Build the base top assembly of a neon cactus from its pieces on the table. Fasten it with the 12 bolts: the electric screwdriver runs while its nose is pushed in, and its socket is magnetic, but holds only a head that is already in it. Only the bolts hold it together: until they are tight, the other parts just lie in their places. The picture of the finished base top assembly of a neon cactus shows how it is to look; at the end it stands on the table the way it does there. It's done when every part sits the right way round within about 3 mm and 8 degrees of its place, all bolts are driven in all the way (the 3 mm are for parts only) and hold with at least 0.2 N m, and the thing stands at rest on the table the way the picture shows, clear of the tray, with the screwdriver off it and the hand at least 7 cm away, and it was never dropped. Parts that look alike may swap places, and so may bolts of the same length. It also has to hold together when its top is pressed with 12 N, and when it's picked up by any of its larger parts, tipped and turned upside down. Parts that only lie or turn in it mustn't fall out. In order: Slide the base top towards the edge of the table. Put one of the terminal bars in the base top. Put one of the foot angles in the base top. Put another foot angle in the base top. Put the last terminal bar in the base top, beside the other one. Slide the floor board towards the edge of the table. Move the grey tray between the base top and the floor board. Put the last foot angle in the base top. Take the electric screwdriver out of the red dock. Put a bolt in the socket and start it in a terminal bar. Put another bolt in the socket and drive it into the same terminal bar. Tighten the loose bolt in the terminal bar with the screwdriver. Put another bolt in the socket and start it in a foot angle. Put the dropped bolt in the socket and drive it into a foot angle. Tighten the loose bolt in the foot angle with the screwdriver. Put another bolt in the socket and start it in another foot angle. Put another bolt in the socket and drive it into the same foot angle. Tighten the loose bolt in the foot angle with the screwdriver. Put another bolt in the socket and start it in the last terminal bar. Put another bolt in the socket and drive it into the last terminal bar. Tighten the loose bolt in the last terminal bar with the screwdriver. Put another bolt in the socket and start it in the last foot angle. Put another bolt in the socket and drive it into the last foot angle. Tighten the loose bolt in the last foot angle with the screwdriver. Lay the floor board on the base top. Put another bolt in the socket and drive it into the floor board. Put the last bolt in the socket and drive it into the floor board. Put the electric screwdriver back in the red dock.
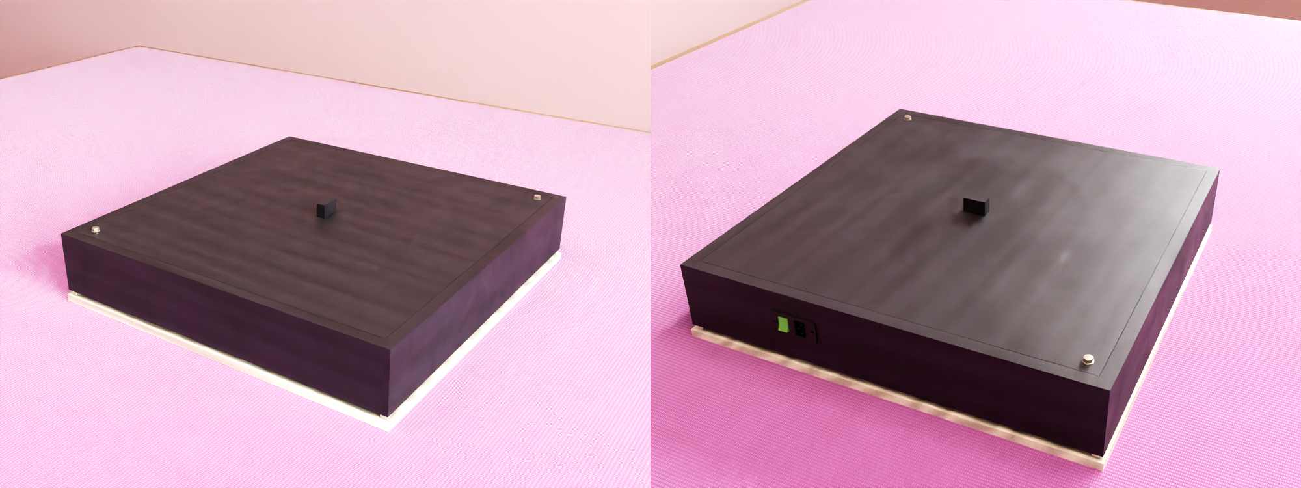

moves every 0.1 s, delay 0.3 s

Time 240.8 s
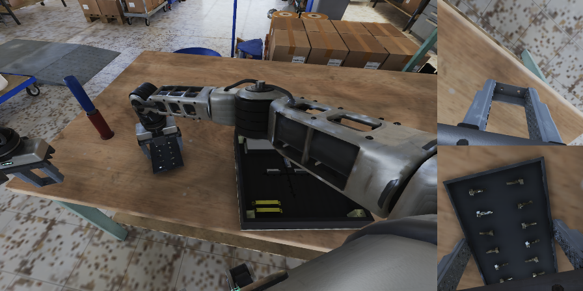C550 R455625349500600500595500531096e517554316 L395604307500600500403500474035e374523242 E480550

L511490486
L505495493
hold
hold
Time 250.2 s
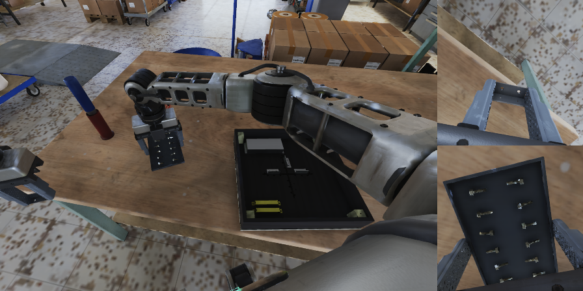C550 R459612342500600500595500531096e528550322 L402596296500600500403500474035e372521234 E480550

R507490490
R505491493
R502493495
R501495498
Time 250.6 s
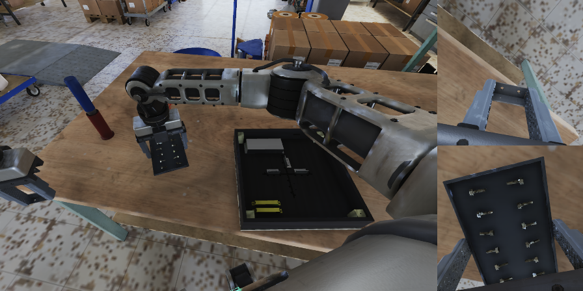C550 R463609337500600500595500531096e534549324 L402596296500600500403500474035e372521234 E480550

hold
hold
hold
hold
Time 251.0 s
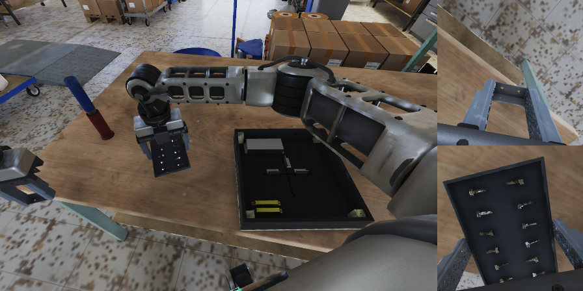C550 R463607335500600500595500531096e534549324 L402596296500600500403500474035e372521234 E480550

B500500499
R503497500 L501500502500501500500 B500500492
R508497502501502500500 L505500507500502500500 B500500479
R516497506501504500500 L511500513500504500500 B500500465
R522498507500505500500 L515499518500505500500 B500500452
R524498506499506500500 L516499519500506500500 B500500441
R521497505500506500500 L515499517501506500500e508495522 B500500433
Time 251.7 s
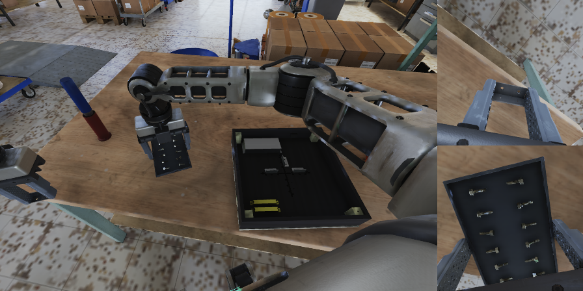C550 R466607336500600501596500530096e540549324 L404596298500600500403500476035e374520240 E481550

R518496504500505500500 L513500514501505500500 B500500428
R514496503500503500500 L510500510500503500500 B500500425
R510498502500502500500 L507500507500502500500 B500500424
B500500426
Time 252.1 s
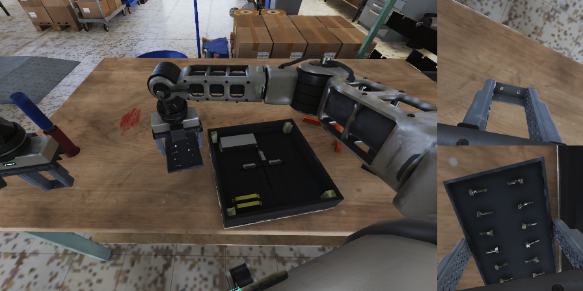C550 R475608339500600500598500521096e549549324 L410597305500600500401500484035e377519250 E481550

R499497499 L499499499 B500500432
R493496498500498500500 L495499495501498500500 B500500441
R488496497500497500500 L492500491501497500500 B500500451
R484496496500496500500 L489500487500496500500 B500500463
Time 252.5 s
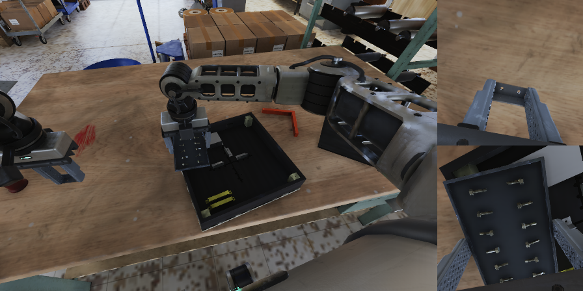C550 R478608339500600500598500519096e551549324 L413597308500600499401500487035e378519252 E480550

R480497494500495500500 L486500483500495500500 B500500476
R477497493501494500500 L484500480500494500500
R477497492501494500500 L485500480500494500500
R481496494500495500500 L488499483500495500500
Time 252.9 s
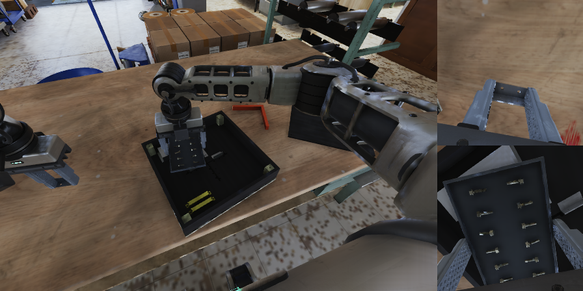C550 R471608338500600500597500525096e542549325 L408597303500600500402500481035e375520243 E480550

R489497497 L492499490
R496497499 L497500496
R499497499
L500500499
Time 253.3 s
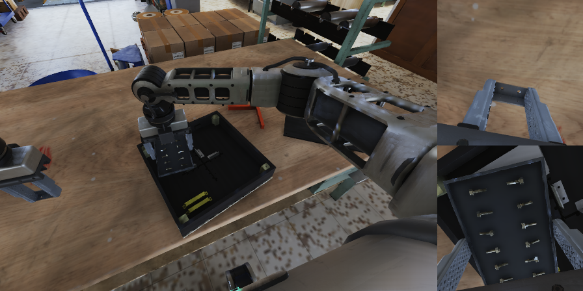C550 R464608336500600500595500531096e535549324 L403597297500600500403500474035e372521234 E481550

hold
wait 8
R503497500
R507497500
R513497501
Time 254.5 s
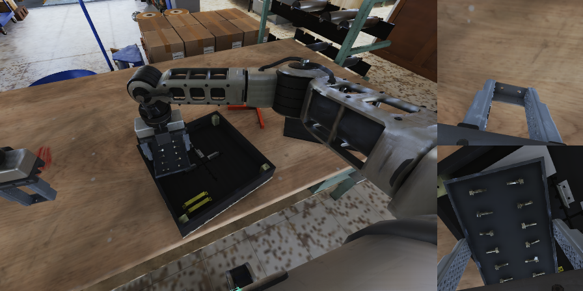C550 R464608336500600500595500531096e535549324 L403597296500600500403500475035e372521234 E480550

R518496502
R526496503500501500500
R533497502
R539498503500501500500
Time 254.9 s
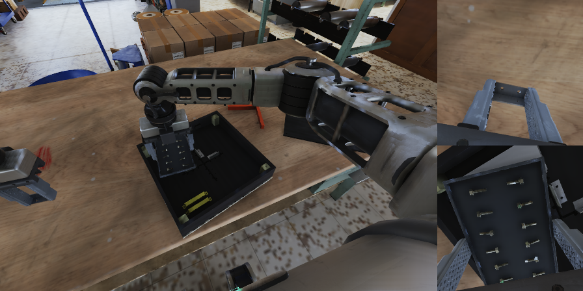C550 R469608336500600500595500531096e540549325 L403597296500600500403500475035e372521234 E480550

R541497503500501500500
R543497504
R544498504500501500500
R545499504
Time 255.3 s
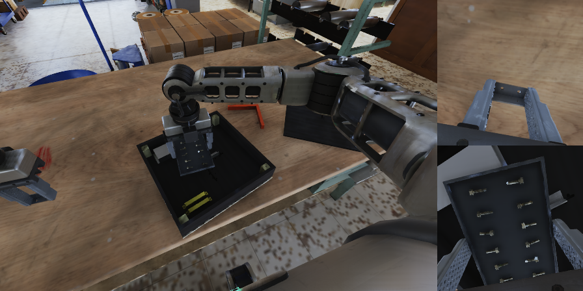C550 R484608337500600500596500530096e556549325 L403597296500600500403500475035e372521234 E480550

R544498504500501499500
R544497504500502499500
R544496504
R544497504
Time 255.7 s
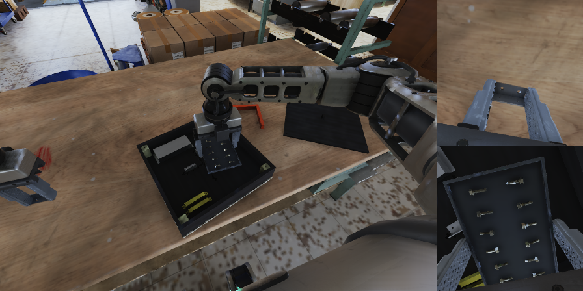C550 R505609339500600500596500528096e573548322 L402597296500600500403500475035e372521234 E480550

R544497504500501500500
R543497505
R543497506500501500500
R543497505
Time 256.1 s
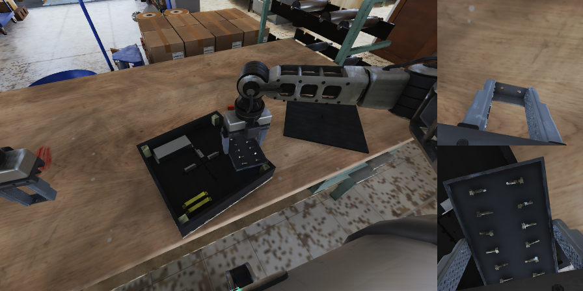C550 R522608340500600500596500527096e589546315 L402597296500600500403500475035e372521234 E480550

R543498503500502500500
R543498503
R542499504500501499500
R537502504500501499500
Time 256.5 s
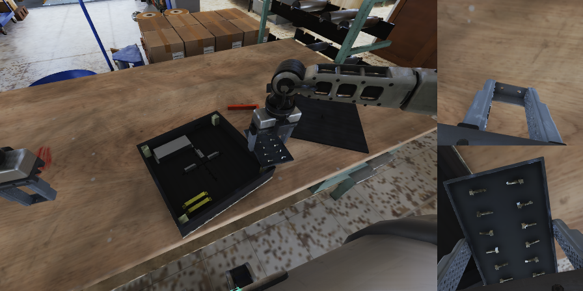C550 R540608342499600500597501525096e602542305 L402597296500600500403500475035e372521234 E480550

R531506501
R524509499500501500500
R518512498
R511514498
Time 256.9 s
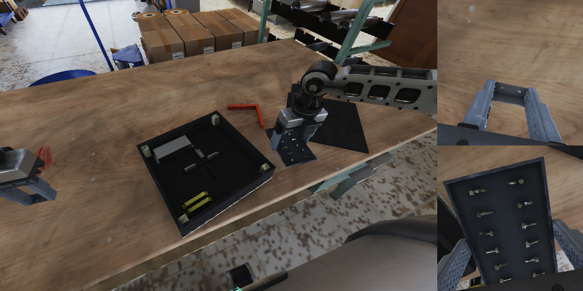C550 R558611343500600500597500524096e609540297 L402597296500600500403500475035e372521234 E480550

R505515499
R502515500
R501515500
R500513499
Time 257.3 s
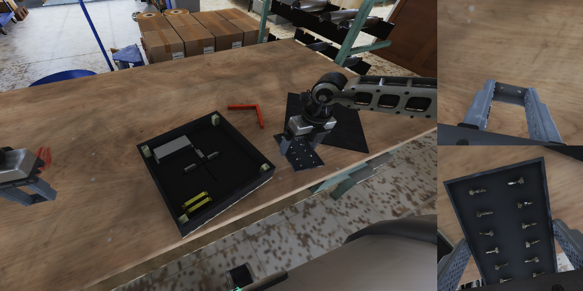C550 R562619342500600500597500523096e611540294 L402597296500600500403500475035e372521234 E480550

R499511500
R500509500
R500506500e498500503
R500503500
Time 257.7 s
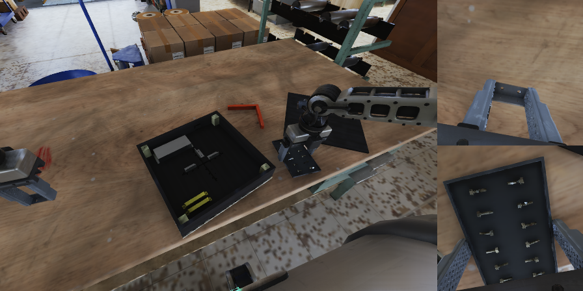C550 R562625342500600500597500523096e610542296 L402597296500600500403500475035e372521234 E480550

R499500500
R500500499
R500499499
R500499499
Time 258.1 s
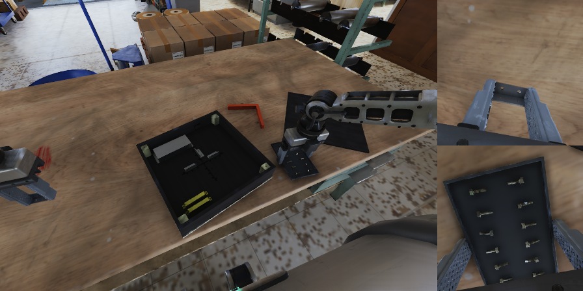C550 R562627342500600500597500523096e609542297 L402597296500600500403500475035e372521234 E480550

R499499500
R500499500
R500501500500500500514
R500501500500500500512
